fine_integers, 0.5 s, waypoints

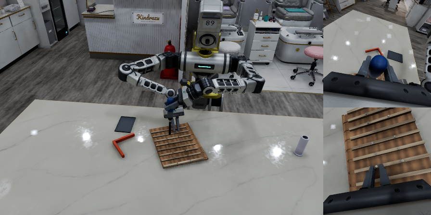R 388 -132 33, 49 23 -84, 39 -92 -3, 14. L 516 -171 279, 11 -84 -53, -99 -14 0, 34. Base. Camera 1492 -57 940, -82 -12 -57, -15 99 0
38817,-13245,3340,-28360,-5600,-8210,1420,51565,-17139,27897,17327,-15055,9602,3421,0,0,0

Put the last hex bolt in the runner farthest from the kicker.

38751,-13361,4255,-28350,-5589,-8214,1420,49993,-17863,27142,17165,-15175,9508,26,-11,-2,0
